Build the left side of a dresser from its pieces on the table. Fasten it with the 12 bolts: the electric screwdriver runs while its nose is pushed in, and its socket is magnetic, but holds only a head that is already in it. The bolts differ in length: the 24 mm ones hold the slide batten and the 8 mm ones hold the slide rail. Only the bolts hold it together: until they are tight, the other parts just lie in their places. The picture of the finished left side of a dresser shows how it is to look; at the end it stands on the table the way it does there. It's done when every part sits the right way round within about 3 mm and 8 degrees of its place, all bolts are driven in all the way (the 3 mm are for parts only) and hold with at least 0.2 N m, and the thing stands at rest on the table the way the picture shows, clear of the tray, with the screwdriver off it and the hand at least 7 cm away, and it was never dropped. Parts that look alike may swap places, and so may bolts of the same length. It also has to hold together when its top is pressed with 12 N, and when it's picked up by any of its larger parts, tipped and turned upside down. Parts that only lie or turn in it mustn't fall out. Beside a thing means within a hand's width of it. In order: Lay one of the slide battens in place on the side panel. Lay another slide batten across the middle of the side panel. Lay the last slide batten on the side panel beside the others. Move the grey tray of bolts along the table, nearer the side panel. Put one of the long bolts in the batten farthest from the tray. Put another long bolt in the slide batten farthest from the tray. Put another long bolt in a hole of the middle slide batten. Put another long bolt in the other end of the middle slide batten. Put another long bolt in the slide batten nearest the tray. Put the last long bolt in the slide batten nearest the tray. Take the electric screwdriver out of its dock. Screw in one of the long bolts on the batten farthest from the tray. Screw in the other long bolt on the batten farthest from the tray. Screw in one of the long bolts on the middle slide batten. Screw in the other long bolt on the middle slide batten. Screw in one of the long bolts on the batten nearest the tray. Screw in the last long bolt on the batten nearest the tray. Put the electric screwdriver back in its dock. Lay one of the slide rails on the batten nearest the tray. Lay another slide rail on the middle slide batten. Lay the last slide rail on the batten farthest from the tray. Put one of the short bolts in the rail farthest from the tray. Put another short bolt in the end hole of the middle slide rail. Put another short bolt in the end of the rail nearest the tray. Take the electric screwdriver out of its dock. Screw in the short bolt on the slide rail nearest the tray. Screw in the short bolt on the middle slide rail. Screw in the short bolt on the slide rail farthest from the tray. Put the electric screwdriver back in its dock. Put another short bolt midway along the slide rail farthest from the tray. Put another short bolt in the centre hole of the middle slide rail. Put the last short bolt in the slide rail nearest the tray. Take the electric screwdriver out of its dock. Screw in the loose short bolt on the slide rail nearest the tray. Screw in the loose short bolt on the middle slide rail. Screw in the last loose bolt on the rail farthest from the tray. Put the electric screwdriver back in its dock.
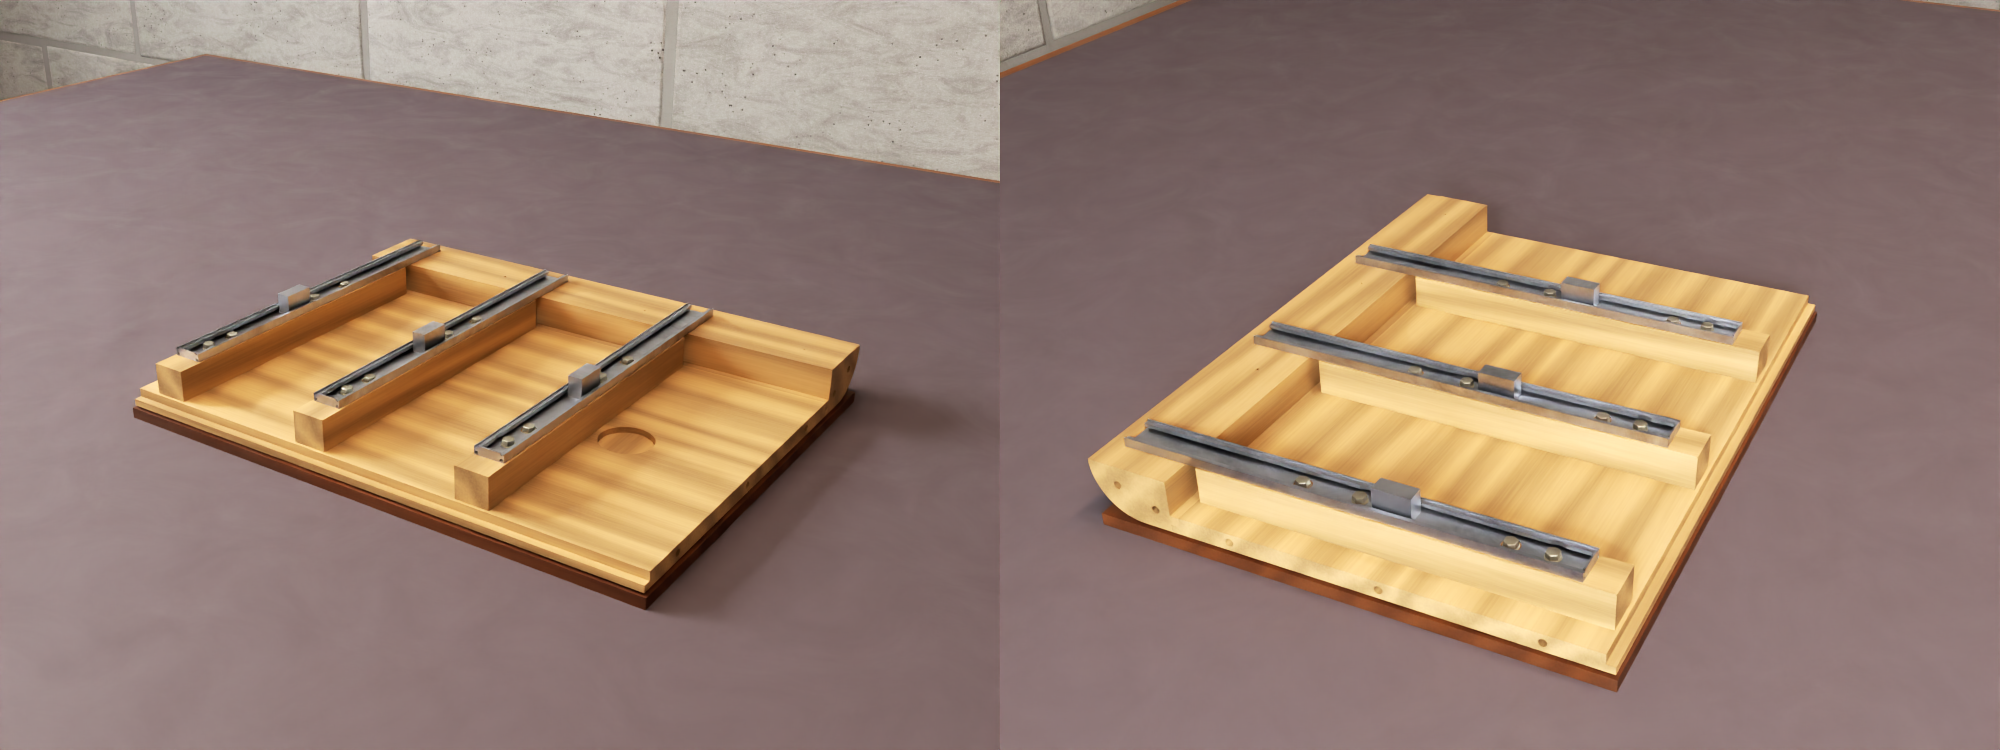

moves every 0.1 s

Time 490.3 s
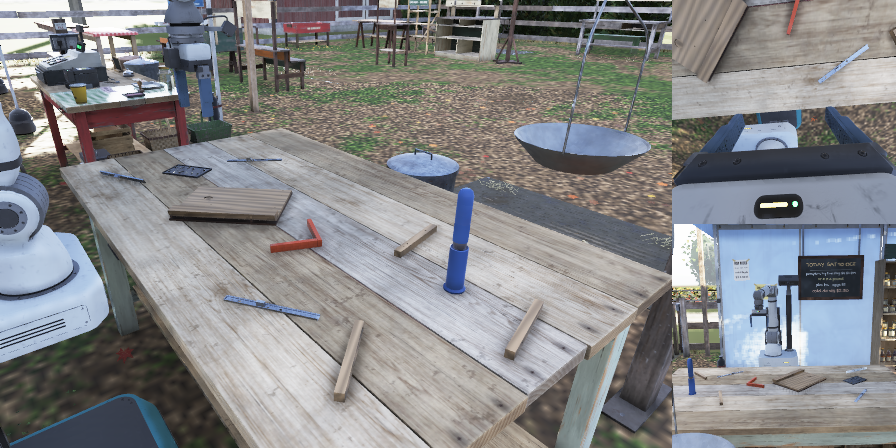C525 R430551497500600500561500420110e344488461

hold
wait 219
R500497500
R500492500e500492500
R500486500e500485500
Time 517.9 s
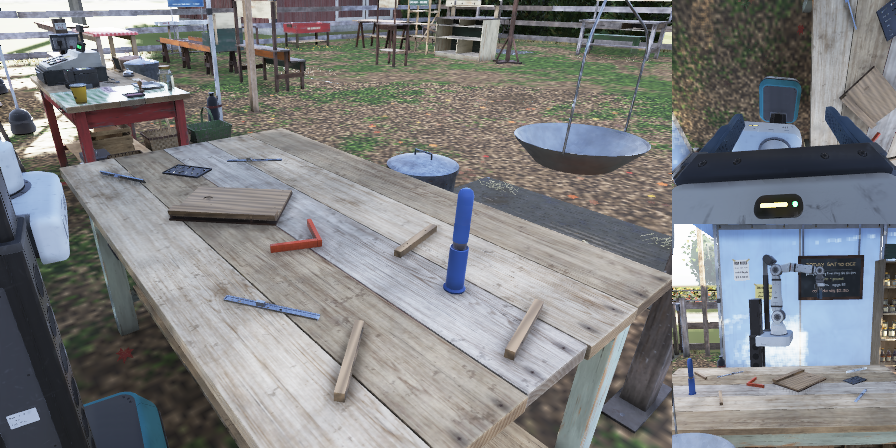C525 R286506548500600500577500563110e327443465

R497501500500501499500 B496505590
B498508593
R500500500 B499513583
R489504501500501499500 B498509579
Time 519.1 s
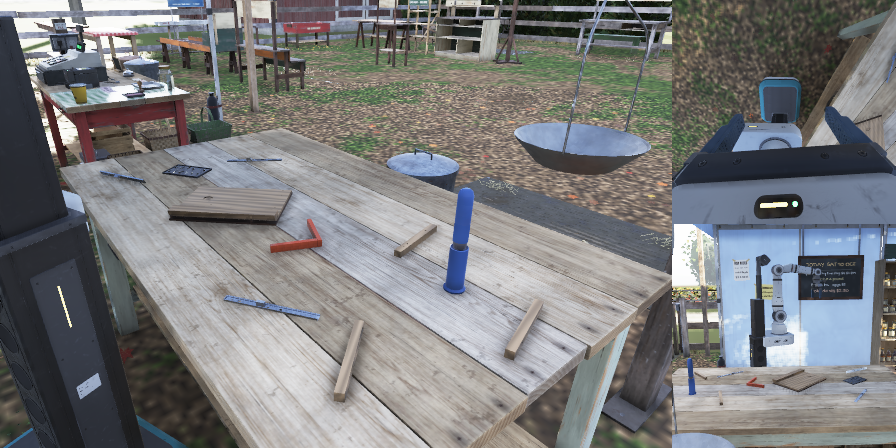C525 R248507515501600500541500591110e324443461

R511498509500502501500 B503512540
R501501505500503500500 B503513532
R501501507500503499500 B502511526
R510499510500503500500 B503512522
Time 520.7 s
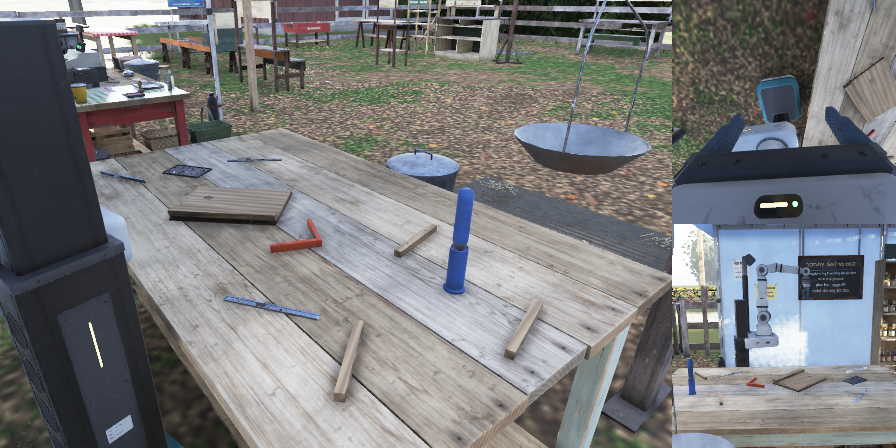C525 R307506520500600500570500572110e356443441

R505500503 B451507444
R502501504500501499500 B452508445
R499500500 B455509450
R495499494501499500500 B461508459
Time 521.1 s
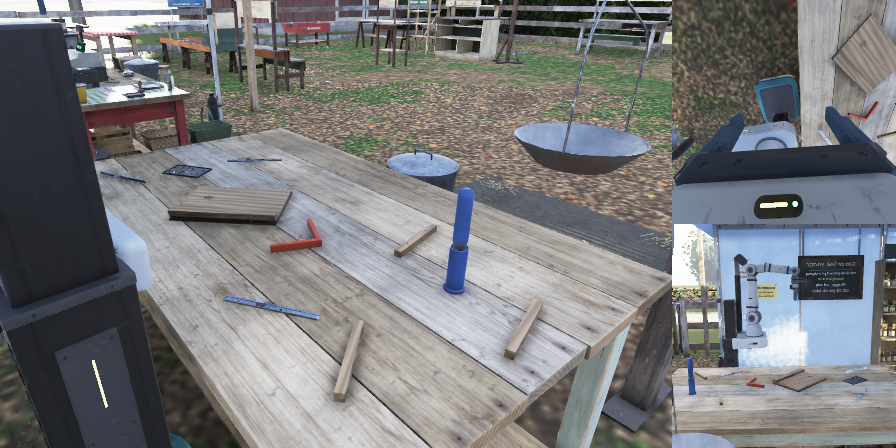C525 R339506514501600500581500559110e373443428

R490500496500497500500 B469508467
R485502497499496500500 B474510479
R481500492500496500500 B481510489
R481499490501496500500 B489510496
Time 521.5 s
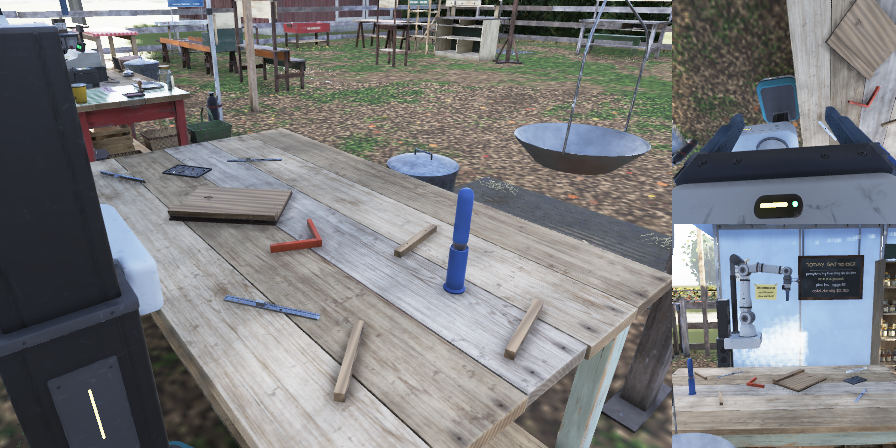C525 R351506506500600500583500555110e383443419

R484501496500496500500
R488501498499497500500
R493500497
R498499497500499500500
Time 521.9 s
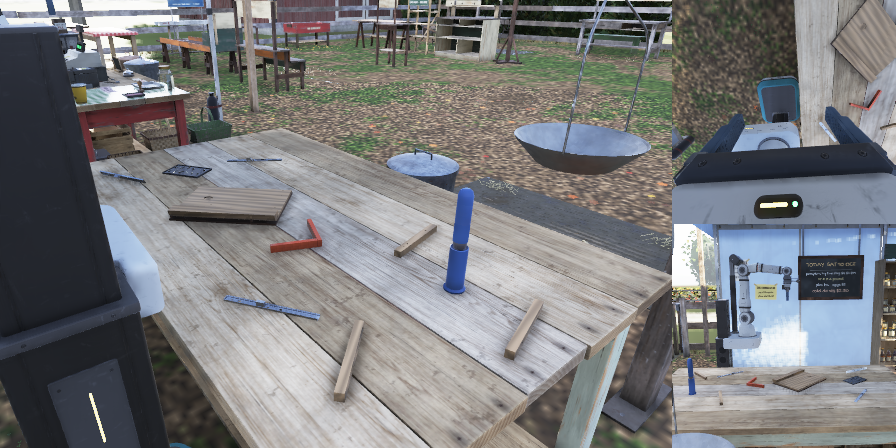C525 R347506504501600500581500559110e384443418

hold
hold
hold
R500500500
hold
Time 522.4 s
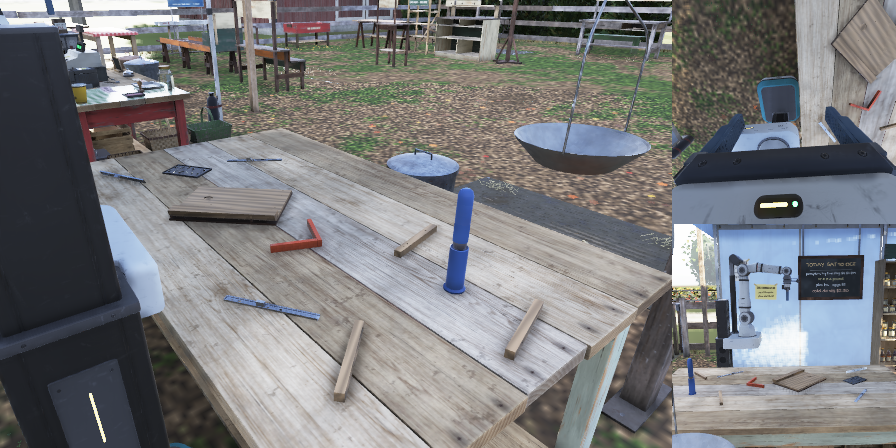C525 R347506503501600500581500559110e384443418

hold
B500500500
hold
R502501501500500500460
R506503503500501500460
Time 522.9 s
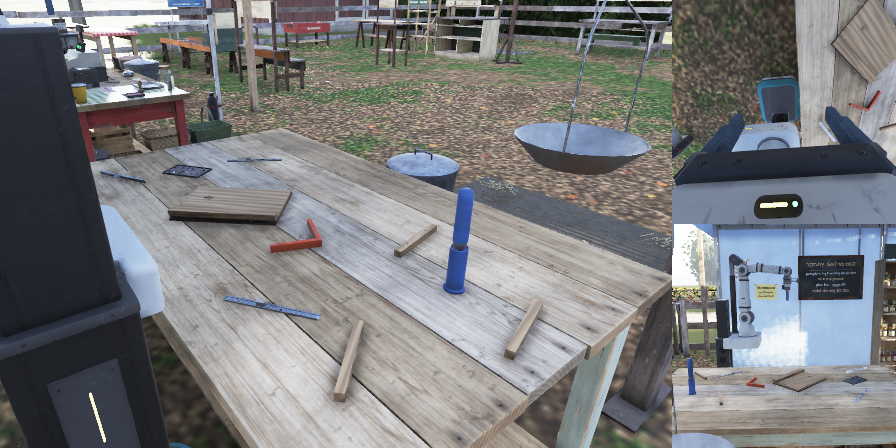C525 R347506504501600500581500559110e384443418

R514506507500502500460
R523511511500504500460
R533516515500505500460
R541519517500505500460
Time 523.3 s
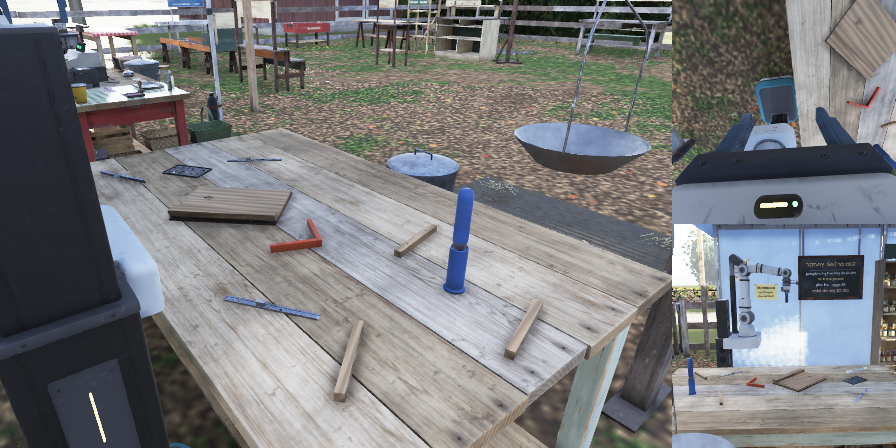C525 R356511508500600500584500555080e383443420

R546521516500506500460
R547521513500506499465
R548521511501506499500
R548521510501506499500
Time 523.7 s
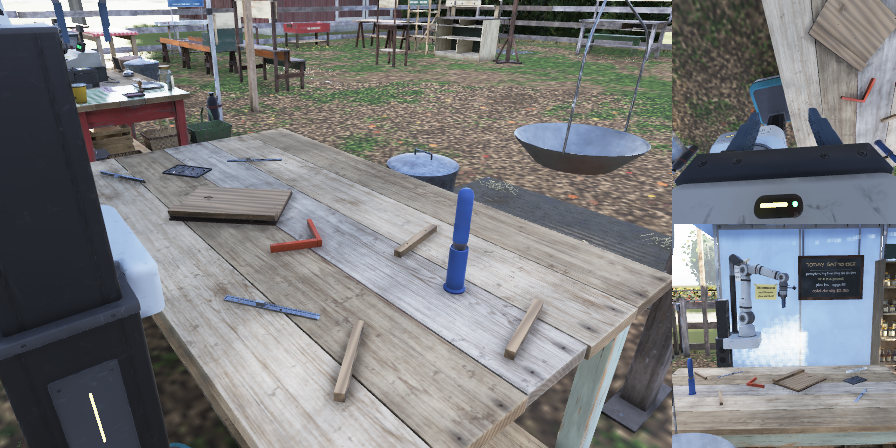C525 R374519513500600499587500548065e383443423

R549521508500506499500
R550521506500506499500
R549521503500506499500
R548521499500506499500
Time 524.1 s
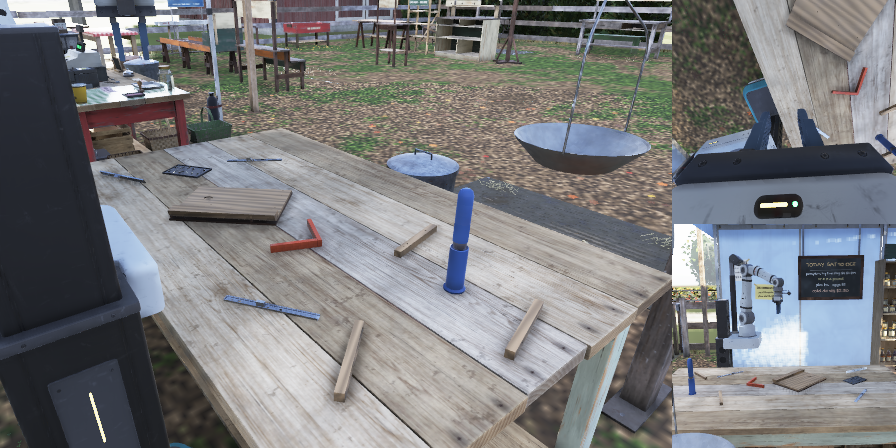C525 R398529517500600499592500539036e384444429

R547521496500506499500
R547521494501506500500
R546522492501506500500
R546522490500505499500
